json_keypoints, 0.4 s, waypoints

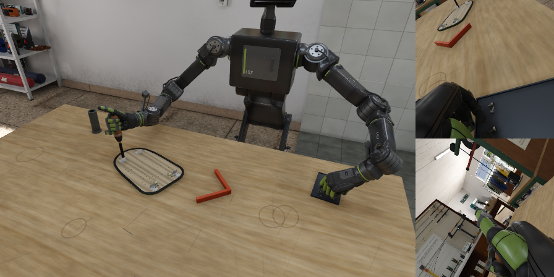R 620 -429 201, 95 25 17, 25 -97 5, 0, tips 66 95 79, 21 32 67, 6 29 60, -11 27 59, -29 44 74. L 470 378 19, -15 -3 -99, -21 98 0, 4, tips 18 -33 107, 18 -60 108, 6 -44 74, -10 -40 66, -21 -39 60. Base. Camera 1330 255 728, -78 -32 -54, -38 93 0
{"right": {"points": [506.0, -459.4, 180.7, 617.9, -419.6, 200.5, 622.8, -438.9, 201.6], "thumb": [65.9, 95.0, 79.5], "index": [21.5, 32.3, 66.7], "middle": [5.8, 29.1, 59.8], "ring": [-10.7, 26.6, 59.0], "little": [-28.5, 43.8, 73.5]}, "left": {"points": [488.2, 381.2, 137.1, 467.9, 389.0, 18.6, 472.9, 366.0, 18.5], "thumb": [17.6, -33.5, 106.8], "index": [18.1, -60.4, 108.0], "middle": [6.3, -43.6, 74.2], "ring": [-9.6, -40.4, 65.9], "little": [-21.4, -39.4, 59.7]}, "base": [0.0, 0.0, 0.000]}

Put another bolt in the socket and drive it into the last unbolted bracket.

{"right": {"points": [508.2, -459.9, 185.0, 620.3, -419.9, 203.1, 625.3, -439.3, 204.2], "thumb": [64.1, 95.4, 80.6], "index": [21.5, 33.5, 63.1], "middle": [5.4, 32.5, 58.4], "ring": [-11.6, 29.5, 55.1], "little": [-28.7, 43.9, 72.3]}, "left": {"points": [489.1, 380.5, 136.8, 468.9, 388.3, 18.2, 473.8, 365.5, 18.2], "thumb": [17.6, -34.2, 106.4], "index": [18.1, -59.7, 107.6], "middle": [6.2, -43.7, 74.2], "ring": [-9.6, -39.6, 65.2], "little": [-21.2, -39.3, 59.4]}, "base": [0.1, 0.1, 0.000]}
